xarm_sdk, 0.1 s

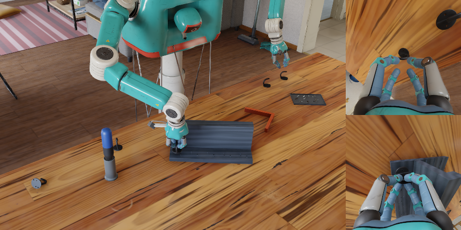R 450 -311 833, -24 20 -95, -6 97 22, 10, tips 0 -11 123, 12 0 123, 0 12 123, -12 0 123. L 243 516 842, 21 22 -95, 5 -97 -22, 26, tips 0 20 123, 20 0 123, 0 -19 123, -20 0 123. Base. Camera 1375 -1014 1702, -68 50 -54, 60 80 0
right.set_servo_cartesian([450.1, -310.5, 833.4, 166.7, -12.9, -173.3])
right.set_gripper_position(65)
right.move_thumb(0.0, -11.4, 122.7)
right.move_index(11.8, 0.0, 122.7)
right.move_middle(0.0, 11.6, 122.8)
right.move_ring(-11.6, 0.0, 122.7)
left.set_servo_cartesian([242.8, 515.9, 842.2, -167.1, -12.7, 0.2])
left.set_gripper_position(173)
left.move_thumb(0.0, 19.6, 122.9)
left.move_index(19.6, 0.0, 123.0)
left.move_middle(0.0, -19.4, 123.2)
left.move_ring(-19.6, 0.0, 123.0)
base.move(0.0, 0.0, 0.0)

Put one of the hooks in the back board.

right.set_servo_cartesian([449.3, -309.3, 827.6, 166.7, -12.7, -173.5])
right.set_gripper_position(0)
right.move_thumb(0.0, -7.5, 121.1)
right.move_index(6.0, -2.0, 119.9)
right.move_middle(0.0, 5.8, 120.5)
right.move_ring(-5.7, -2.0, 119.8)
left.set_servo_cartesian([242.8, 516.0, 842.0, -167.1, -12.7, 0.3])
left.move_thumb(0.0, 20.1, 123.6)
left.move_index(19.5, 0.0, 123.5)
left.move_middle(0.0, -19.3, 123.2)
left.move_ring(-19.5, 0.0, 123.5)
